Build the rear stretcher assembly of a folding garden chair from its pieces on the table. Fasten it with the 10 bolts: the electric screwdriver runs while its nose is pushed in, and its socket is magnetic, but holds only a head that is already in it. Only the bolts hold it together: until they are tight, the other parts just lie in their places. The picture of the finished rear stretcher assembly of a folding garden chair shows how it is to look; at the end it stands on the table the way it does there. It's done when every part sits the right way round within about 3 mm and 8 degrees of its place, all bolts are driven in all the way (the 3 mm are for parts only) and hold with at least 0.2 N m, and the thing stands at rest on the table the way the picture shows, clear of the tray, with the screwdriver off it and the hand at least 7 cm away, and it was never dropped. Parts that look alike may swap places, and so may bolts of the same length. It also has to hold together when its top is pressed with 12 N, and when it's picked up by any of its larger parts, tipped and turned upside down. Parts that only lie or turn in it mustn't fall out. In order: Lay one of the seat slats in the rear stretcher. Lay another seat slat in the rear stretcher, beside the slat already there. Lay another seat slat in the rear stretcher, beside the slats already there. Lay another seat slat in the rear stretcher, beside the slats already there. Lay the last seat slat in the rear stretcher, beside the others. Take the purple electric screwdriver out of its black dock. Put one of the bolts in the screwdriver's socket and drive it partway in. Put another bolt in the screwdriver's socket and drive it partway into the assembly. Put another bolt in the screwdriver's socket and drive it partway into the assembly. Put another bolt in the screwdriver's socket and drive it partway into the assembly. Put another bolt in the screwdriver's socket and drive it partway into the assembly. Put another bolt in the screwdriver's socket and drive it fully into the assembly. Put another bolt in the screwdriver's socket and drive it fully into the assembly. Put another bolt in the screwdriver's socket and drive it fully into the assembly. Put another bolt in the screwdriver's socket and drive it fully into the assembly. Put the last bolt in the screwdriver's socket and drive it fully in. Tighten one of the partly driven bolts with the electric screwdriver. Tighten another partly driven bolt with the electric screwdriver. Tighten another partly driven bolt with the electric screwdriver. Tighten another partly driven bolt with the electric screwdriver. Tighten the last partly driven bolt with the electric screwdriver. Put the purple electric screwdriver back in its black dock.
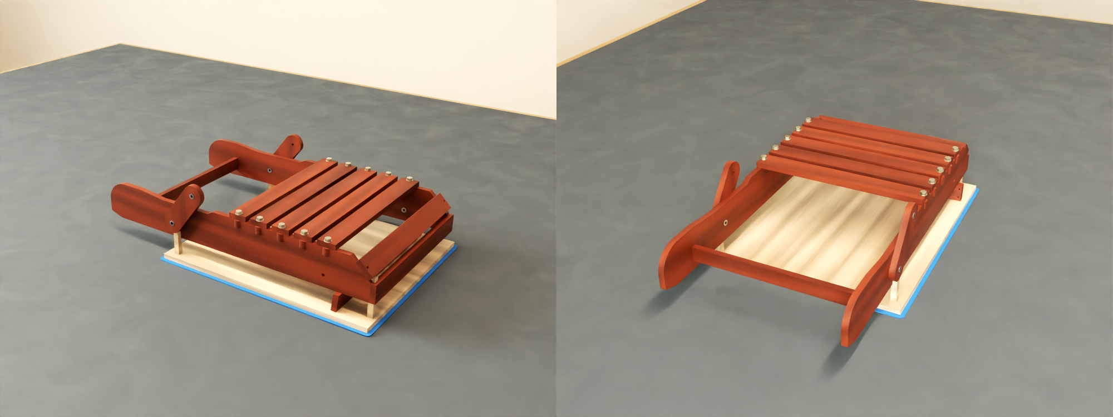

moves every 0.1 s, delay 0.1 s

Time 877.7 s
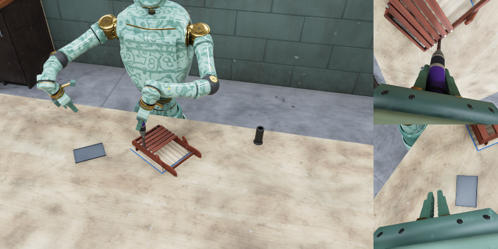C540 R364755584534591525559500419010e336718640 L444752548465593505485500401031e525717580

L500499500500496500500
L500498500500495500500
L500495501
L501493501500501500500
L501494501500504500500
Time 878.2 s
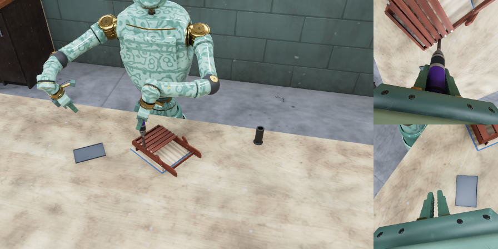C540 R364755584534591525559500419010e336718640 L444751548465594503490500400031e526716580

L500497501500505500500
hold
hold
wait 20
L501499500
L504497498
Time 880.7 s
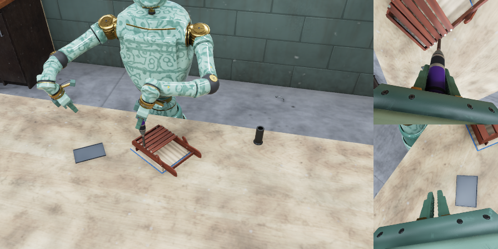C540 R364755584534591525559500419010e336718640 L444750548465594505485500401031e525715579

L507494495
L510494492
L511497490
L508501493
L503503498
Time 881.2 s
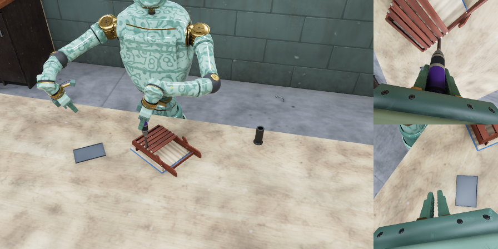C540 R364755584534591525559500419010e336718640 L448748545465593505485500401031e527714579

L500503500
L500502501
L501502501
L501501501
L500500500
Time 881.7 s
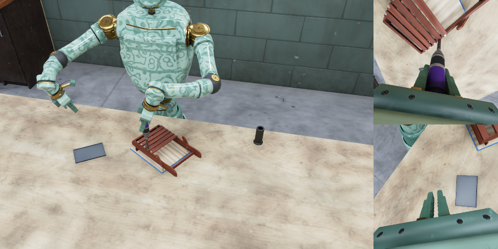C540 R364755584534591525559500419010e336718640 L449750544465594505485500401031e527715580

hold
L501500500
L502500501
L501500502
L500500503
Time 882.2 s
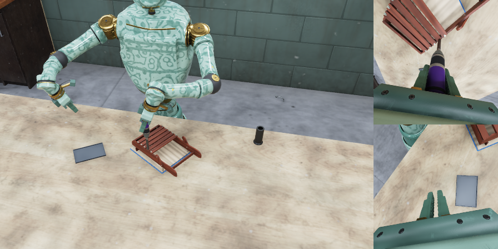C540 R364755584534591525559500419010e336718640 L449751544465593505485500401031e528716580

L499500502
L498500500
L498503500
L500507500
L501506501
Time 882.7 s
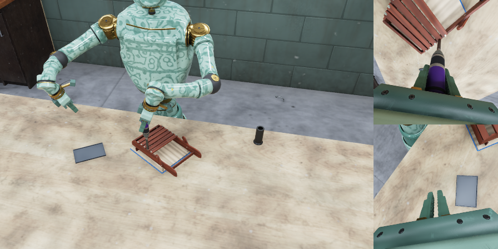C540 R364755584534591525559500419010e336718640 L449751544465594505485499401031e527716580

L501504501
hold
hold
hold
hold
L501501501
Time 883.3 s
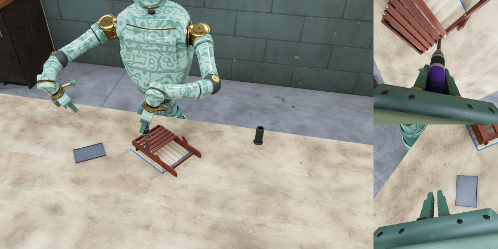C540 R364755584534591525559500419010e336718640 L449752544465593505485499401031e527716580

L501498501
L501501500
L501506500
L501507500
hold
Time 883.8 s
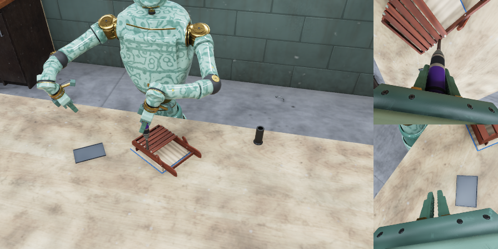C540 R364755584534591525559500419010e336718640 L449752544464593505486499401031e528716580

L500501500
L500498500
L500498500500498499500
L501498500500495500500
L501497500500495500500
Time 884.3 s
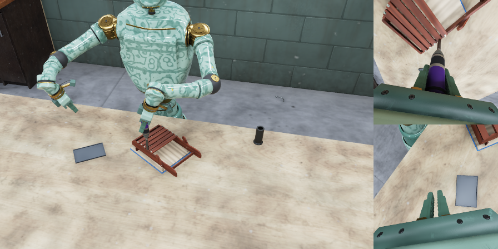C540 R364755584534591525559500419010e336718640 L449751544465594504487500401031e527716580

L501494501
L501493501500502499500
L501495501500505500500
L500498501500505500500
L500499501500502500500
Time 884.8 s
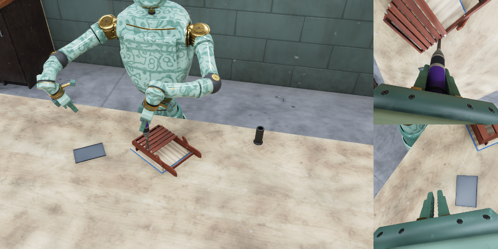C540 R364755584534591525559500419010e336717640 L449750544465593505486500401031e528715580

hold
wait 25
L501498500
L504495497
L507493494
L510495491
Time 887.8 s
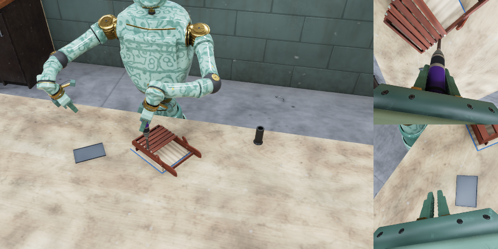C540 R364755584534591525559500419010e336718640 L449749543465594505485500401031e528714579

L510499491
L506502495
L502503499
L501502501
L500502501
